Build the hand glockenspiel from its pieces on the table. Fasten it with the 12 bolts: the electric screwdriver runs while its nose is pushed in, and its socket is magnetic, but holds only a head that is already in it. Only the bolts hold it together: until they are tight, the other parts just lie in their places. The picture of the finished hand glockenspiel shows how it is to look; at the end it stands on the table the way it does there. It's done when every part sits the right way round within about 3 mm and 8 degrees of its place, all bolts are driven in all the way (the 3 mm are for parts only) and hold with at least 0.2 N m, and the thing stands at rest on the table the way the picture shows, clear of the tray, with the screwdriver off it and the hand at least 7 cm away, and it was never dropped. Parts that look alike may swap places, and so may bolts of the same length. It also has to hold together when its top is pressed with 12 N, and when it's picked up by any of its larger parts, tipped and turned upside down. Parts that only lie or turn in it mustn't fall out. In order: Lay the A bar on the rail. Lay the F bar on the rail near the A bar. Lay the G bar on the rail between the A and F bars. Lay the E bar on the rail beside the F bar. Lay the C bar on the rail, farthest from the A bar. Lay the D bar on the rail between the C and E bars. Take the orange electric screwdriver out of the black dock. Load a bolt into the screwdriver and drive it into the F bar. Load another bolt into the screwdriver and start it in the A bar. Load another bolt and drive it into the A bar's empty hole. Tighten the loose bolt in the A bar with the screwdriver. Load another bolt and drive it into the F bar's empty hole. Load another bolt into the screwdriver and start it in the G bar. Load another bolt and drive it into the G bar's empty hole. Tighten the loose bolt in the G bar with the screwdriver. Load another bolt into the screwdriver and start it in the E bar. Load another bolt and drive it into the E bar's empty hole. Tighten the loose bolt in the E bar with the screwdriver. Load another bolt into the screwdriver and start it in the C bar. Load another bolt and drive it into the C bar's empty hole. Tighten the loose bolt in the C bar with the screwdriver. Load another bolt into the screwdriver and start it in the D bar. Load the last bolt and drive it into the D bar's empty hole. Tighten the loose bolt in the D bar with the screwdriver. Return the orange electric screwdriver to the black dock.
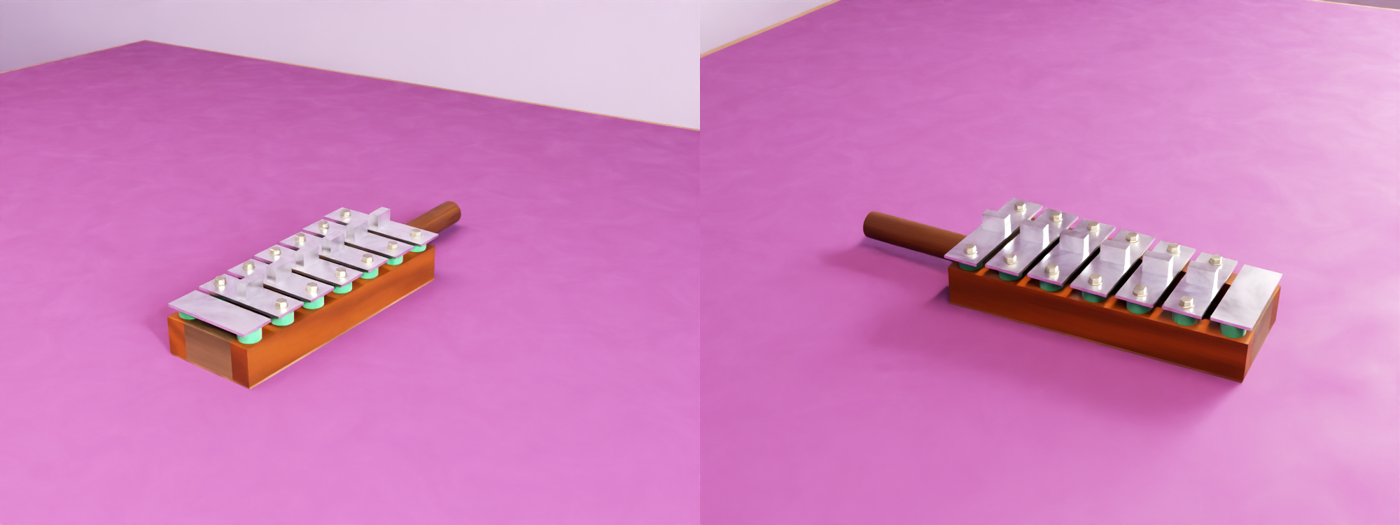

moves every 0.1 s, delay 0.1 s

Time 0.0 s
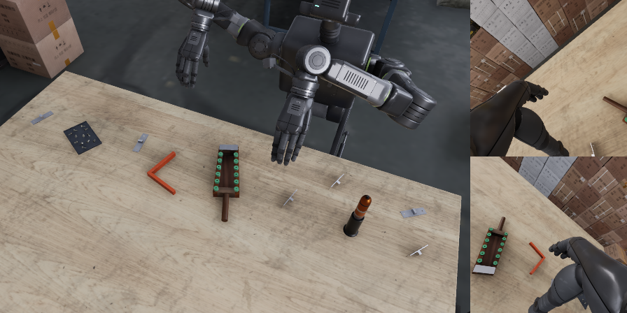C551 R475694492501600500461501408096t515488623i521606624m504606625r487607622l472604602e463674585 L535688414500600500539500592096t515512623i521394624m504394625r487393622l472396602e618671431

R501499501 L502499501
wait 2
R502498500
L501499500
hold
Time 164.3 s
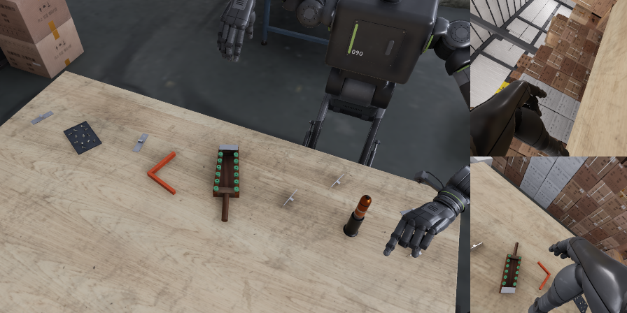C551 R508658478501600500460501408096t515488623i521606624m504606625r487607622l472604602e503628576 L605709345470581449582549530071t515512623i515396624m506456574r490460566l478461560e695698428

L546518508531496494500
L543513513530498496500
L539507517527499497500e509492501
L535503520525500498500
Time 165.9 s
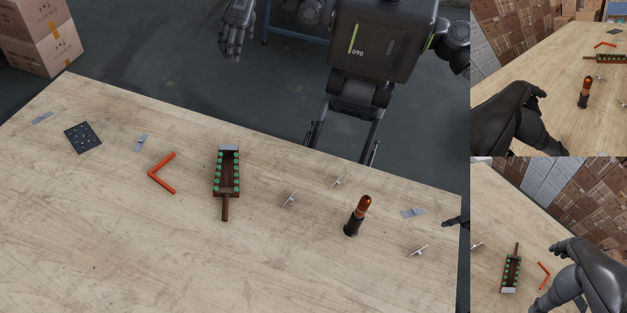C551 R509658478501600500460501408096t515488623i521606624m504606625r487607622l472604602e503628576 L647708372476587543588500548071t515512623i515396624m506456574r490460566l478461560e707689429

hold
hold
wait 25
L500501501
L500506501
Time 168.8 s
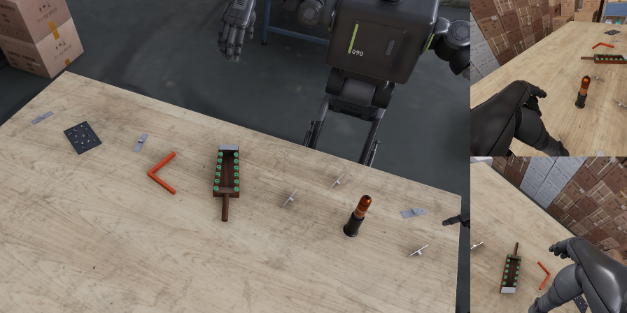C551 R509658478501600500460501408096t515488623i521606624m504606625r487607622l472604602e503628576 L647708373477587544588500547071t515512623i515396624m506456574r490460566l478461560e706689429

L500514501t500496501i500504501
L500525500t500491501i500509501
L500535500t500489501i500512500
L501545501t500487500i500507499
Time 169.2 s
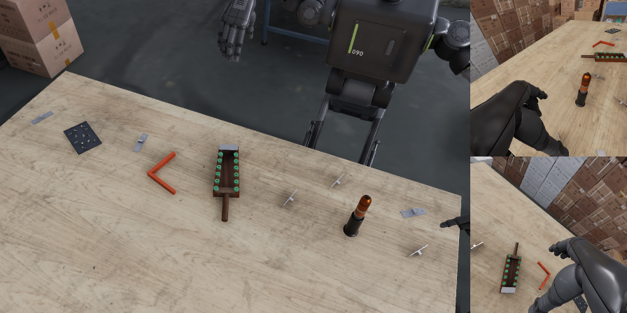C551 R509658478501600500460501408096t515488623i521606624m504606625r487607622l472604602e503628576 L647716373477587544588500547060t515506624i515406627m506456574r490460566l478461560e706693431

L502551501t500488500
L502554501t500487500i500505499
L502554500t500487500i500511500
L501553501t500488500i500512500
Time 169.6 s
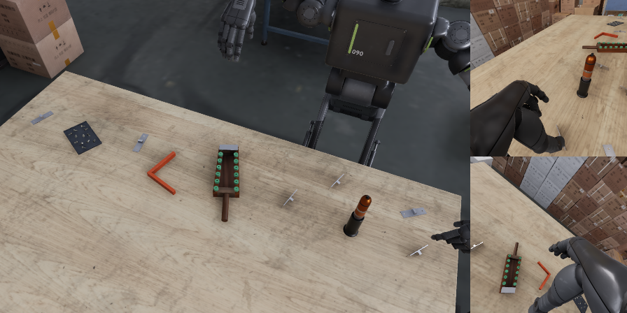C551 R509658478501600500460501408096t515488623i521606624m504606625r487607622l472604602e503628576 L648737373477587544588500547041t515491624i515413625m506456574r490460566l478461560e705701433

L500551502t500490500i500512500
L499549502t500491500i500512500
L499546502t500492500i500512500
L499538501t500491500i500505500
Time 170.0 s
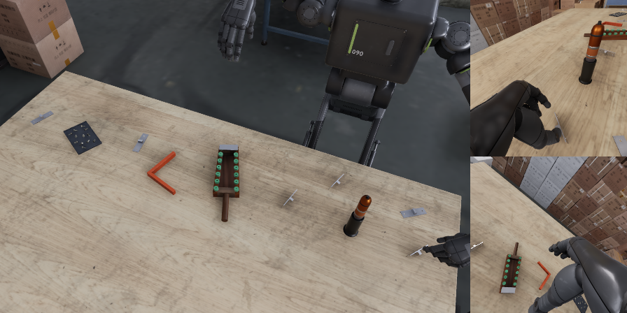C551 R509658478501600500460501408096t515488623i521606624m504606625r487607622l472604602e503628576 L648757374477587544588500547020t515478624i515429626m506457574r490460566l478461560e699708435

L499529500t500497500i500505500
L499517500t500497500
L500508500t500495498i500508498
Lt501483495i502518494m500500497r500499498l501499498
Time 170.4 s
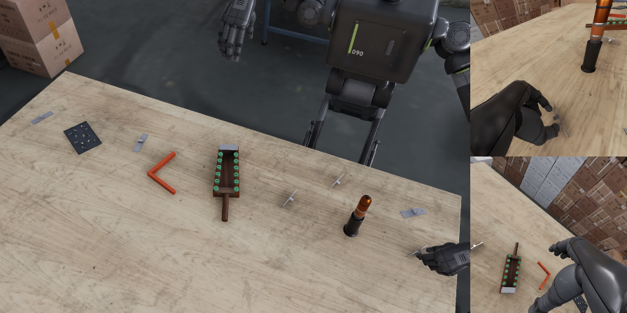C551 R509658478501600500460501408096t515488623i521606624m504606625r487607622l472604602e503628576 L647768374477587544588500547012t515472624i516435626m506457574r490460566l478461560e695710434

L500500500t502475491i504525490r500500497
Lt502482493i503517493m500500497r500500497l501499497
Lt499511504i498487505m500500502r500500502l500500501
Lr500500502
